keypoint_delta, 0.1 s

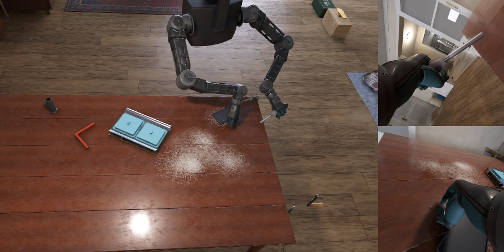R 407 1403 1073, 22 96 -16, -58 0 -81, 3, tips 17 34 106, 18 60 108, 6 43 74, -10 40 66. L 704 1350 1106, 57 74 -36, -7 48 87, 0, tips 36 -62 103, 20 -35 72, 5 -33 71, -9 -30 65. Base. Camera 1419, 6 80 59, 100 -8 0

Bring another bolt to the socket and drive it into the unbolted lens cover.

R502500499496501497501501504t500501500i500500500m500500500r500500500 L500499500500500500500500500t499498499i502490486m500489490r499490486
